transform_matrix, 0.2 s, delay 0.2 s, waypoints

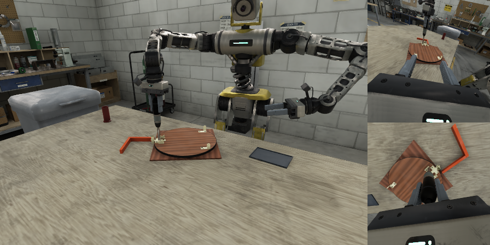R 555 -229 187, 0 0 -100, 0 -100 0, 31. L 367 205 180, 31 -94 -15, -95 -31 0, 60. Base. Camera 1280 328 481, -80 -47 -37, -49 87 -4
right matrix: 1.000 -0.001 0.003 0.555 -0.001 -1.000 -0.001 -0.229 0.003 0.001 -1.000 0.187; gripper: 0.031
left matrix: 0.050 -0.950 0.309 0.367 -0.143 -0.313 -0.939 0.205 0.988 0.002 -0.151 0.180; gripper: 0.060
base: 0.000 0.000 0.000

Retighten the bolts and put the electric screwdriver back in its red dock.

right matrix: 1.000 -0.004 -0.003 0.555 -0.004 -1.000 -0.004 -0.229 -0.003 0.004 -1.000 0.180; gripper: 0.021
left matrix: 0.043 -0.949 0.311 0.366 -0.146 -0.314 -0.938 0.204 0.988 -0.005 -0.152 0.179
